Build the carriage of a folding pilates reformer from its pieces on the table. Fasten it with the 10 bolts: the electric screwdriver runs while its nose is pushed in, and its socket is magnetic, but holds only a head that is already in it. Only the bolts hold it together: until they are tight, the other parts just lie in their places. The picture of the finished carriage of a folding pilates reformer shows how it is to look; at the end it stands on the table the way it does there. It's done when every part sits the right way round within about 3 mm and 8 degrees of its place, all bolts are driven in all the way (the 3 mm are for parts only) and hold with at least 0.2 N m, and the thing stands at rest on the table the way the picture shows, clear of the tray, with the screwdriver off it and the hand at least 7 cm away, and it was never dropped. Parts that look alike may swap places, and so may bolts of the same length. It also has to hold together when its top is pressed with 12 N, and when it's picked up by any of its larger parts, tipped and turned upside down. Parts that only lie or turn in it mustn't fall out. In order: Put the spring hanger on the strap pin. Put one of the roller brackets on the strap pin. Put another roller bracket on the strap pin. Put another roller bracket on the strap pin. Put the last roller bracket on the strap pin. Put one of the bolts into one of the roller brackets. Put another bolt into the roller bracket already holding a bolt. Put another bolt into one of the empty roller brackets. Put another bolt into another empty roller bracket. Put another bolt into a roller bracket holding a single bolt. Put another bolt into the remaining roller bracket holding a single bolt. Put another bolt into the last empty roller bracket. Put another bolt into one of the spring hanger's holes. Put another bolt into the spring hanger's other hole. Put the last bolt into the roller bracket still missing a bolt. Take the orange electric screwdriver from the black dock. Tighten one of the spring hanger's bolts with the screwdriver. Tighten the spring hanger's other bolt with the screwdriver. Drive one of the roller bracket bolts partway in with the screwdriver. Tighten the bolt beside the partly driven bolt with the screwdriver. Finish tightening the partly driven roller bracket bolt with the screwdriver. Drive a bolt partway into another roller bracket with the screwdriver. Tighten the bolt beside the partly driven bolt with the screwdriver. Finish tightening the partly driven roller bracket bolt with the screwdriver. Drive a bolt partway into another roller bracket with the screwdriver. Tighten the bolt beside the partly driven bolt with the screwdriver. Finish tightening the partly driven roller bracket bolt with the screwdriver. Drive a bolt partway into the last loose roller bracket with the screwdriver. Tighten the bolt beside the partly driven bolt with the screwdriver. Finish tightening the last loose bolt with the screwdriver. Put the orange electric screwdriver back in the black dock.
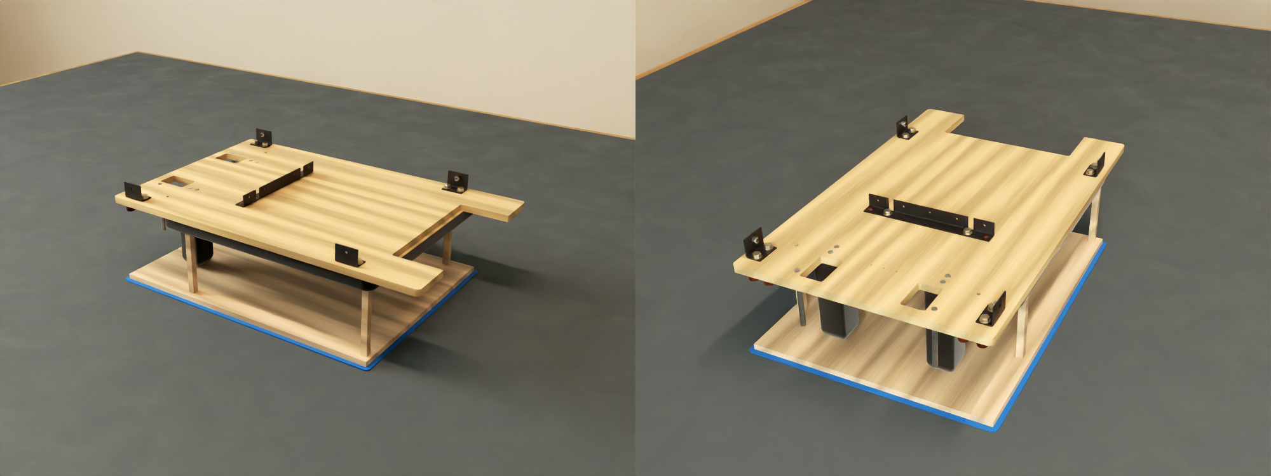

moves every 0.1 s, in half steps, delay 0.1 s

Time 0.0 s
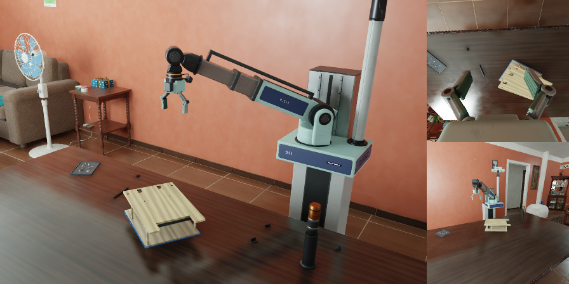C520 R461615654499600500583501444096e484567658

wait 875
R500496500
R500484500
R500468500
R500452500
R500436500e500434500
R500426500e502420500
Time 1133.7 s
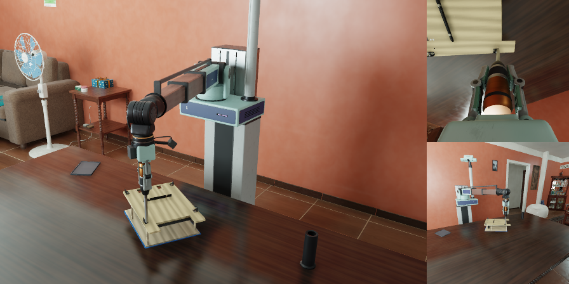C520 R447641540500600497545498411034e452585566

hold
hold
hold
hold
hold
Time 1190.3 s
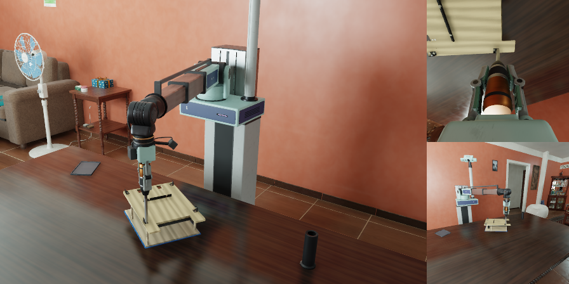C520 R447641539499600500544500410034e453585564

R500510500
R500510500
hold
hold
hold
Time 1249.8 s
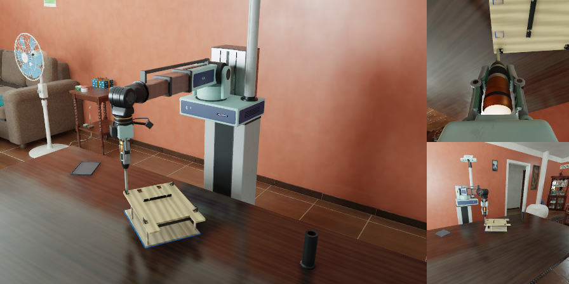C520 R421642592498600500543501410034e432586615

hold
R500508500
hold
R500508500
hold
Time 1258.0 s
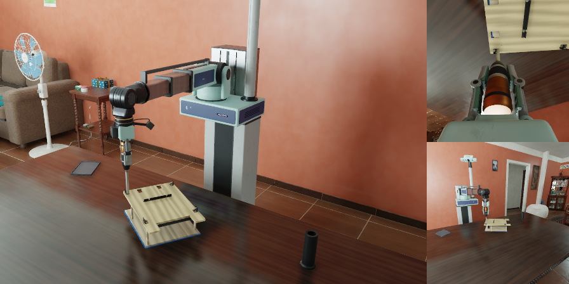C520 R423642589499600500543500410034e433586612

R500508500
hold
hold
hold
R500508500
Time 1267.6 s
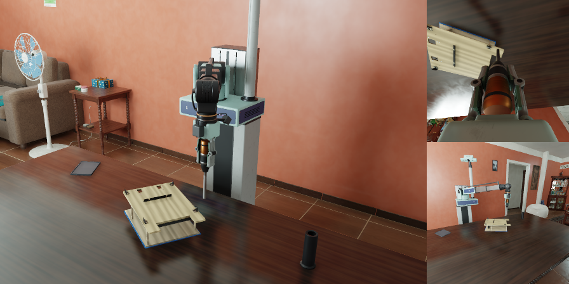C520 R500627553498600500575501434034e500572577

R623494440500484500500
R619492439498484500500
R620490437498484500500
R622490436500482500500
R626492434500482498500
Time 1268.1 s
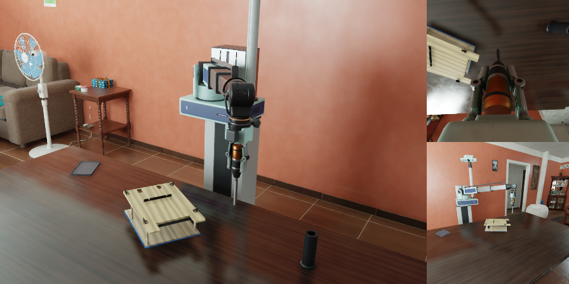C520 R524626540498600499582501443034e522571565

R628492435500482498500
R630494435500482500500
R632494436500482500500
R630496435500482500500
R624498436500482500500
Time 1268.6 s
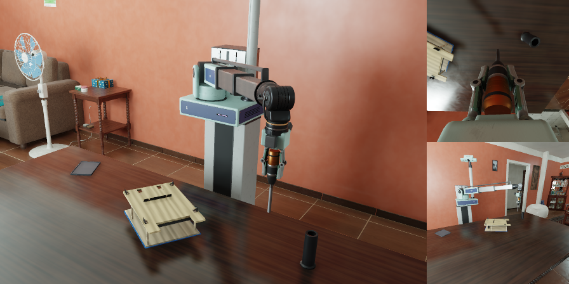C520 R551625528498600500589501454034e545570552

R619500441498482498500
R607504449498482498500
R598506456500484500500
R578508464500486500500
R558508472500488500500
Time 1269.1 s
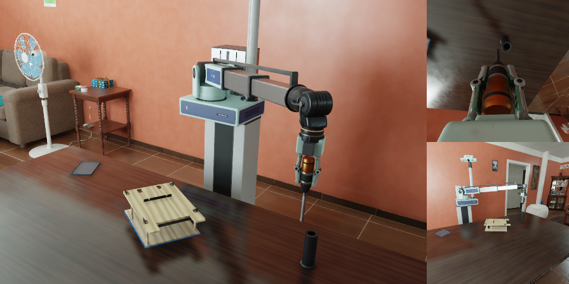C520 R570626518499600499593501463034e562571543

R534506484
R518504493
hold
hold
hold
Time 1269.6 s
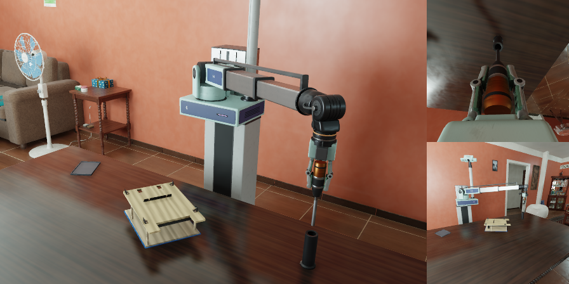C520 R576627516499600499595501467034e569572539

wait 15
R500500500
R500504500
R500514500
R500526500
R500542500
R500556500
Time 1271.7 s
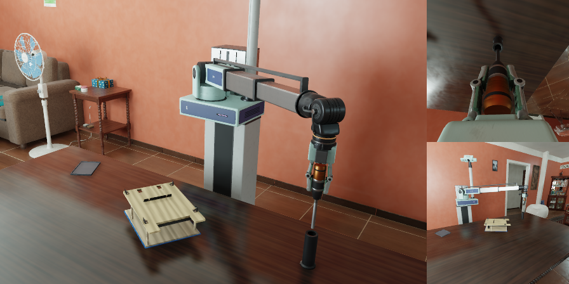C520 R577631516499600499595501467034e569576539

R500564500
R500572500
R500576500
R500580500
R500582502
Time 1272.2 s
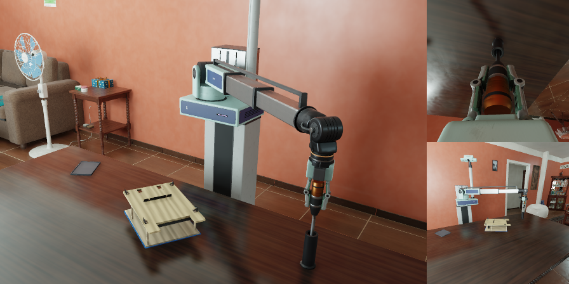C520 R577644515499600499595501467034e569586539

R500578502
R500564502
R500546502
R500528500
hold
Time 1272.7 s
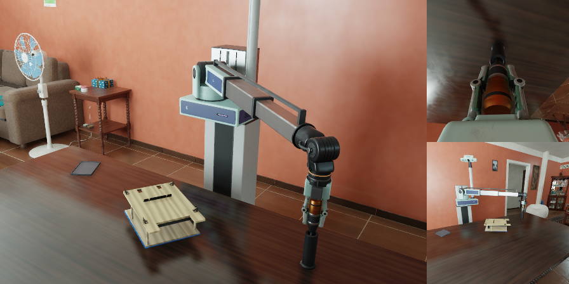C520 R576658516499600499595501467034e569600539

hold
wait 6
R500500500
R500504500
R500508500
R500510500
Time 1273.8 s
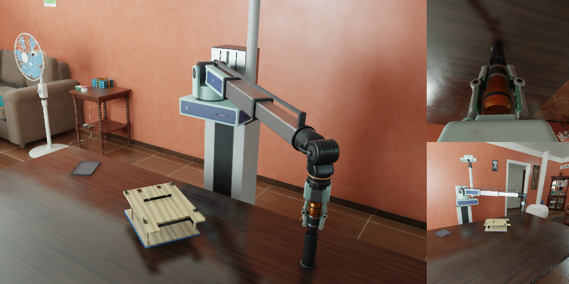C520 R577659516499600499595501467034e569601539

R500510500
R500510500
R500498500
hold
hold
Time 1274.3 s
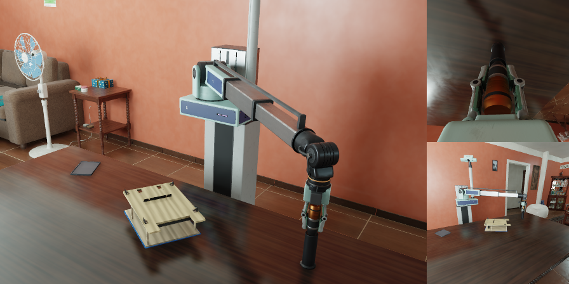C520 R577661516499600500595501467034e569603539

hold
hold
hold
R500498500500500500522
hold
hold
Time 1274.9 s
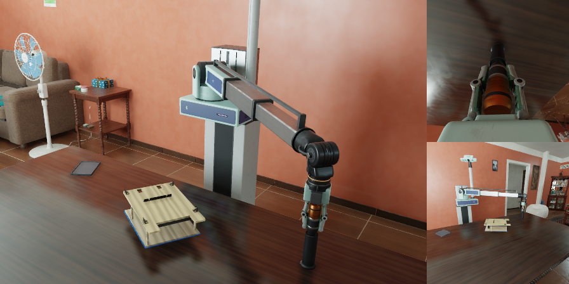C520 R577661516499600499595501467039e569602539

hold
hold
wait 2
R500498500
R500494500
R500480500
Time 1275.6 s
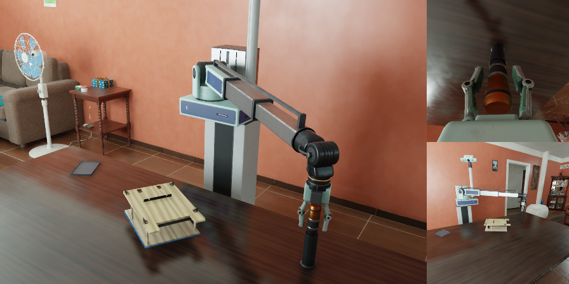C520 R577661516499600499595501467056e569602539

R500464500
R500442498
R502424498
R502414498
R500410500
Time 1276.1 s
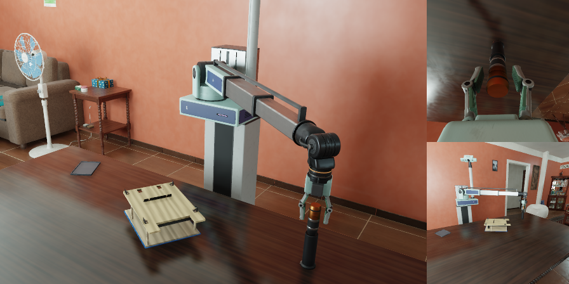C520 R577651515499600499595501467056e569592539

R500414500
R500420500
R502434500
R500450502
R500470502
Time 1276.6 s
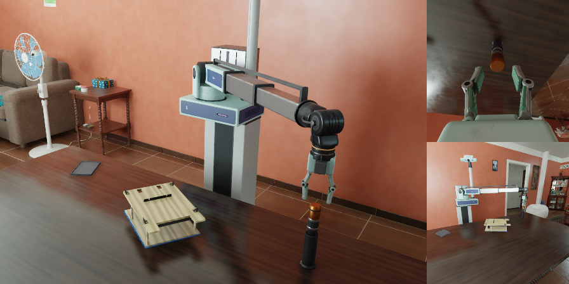C520 R577635515499600499595501467056e569578539

hold
hold
hold
hold
hold
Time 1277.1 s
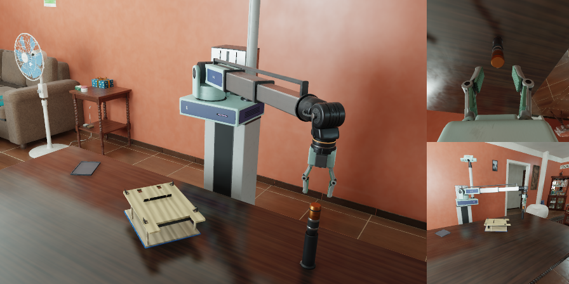C520 R577632516499600499595501467056e569577539

hold
hold
hold
hold
hold
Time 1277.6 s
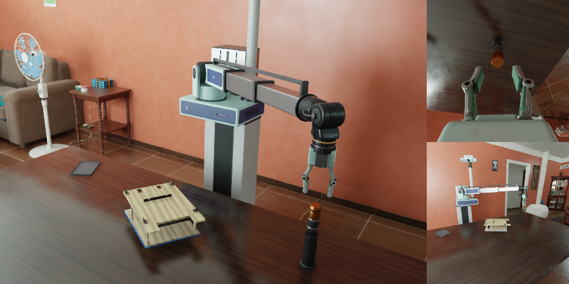C520 R577632516499600499595501467056e569577539

done
